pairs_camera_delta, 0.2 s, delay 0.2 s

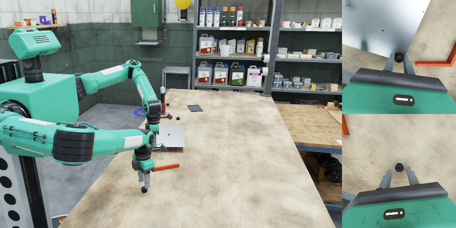R -114 290 1155, 0 94 35, 55 29 -79, 44. L -93 158 1488, 0 93 36, 14 35 -93, 26. Base. Camera 720, 0 -94 -35

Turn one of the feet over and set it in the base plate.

R: position x=+0 y=+2 z=+0 | L: position x=+0 y=+1 z=+0 grip=+18 | base forward=+0 left=+0 turn_left=+0.0
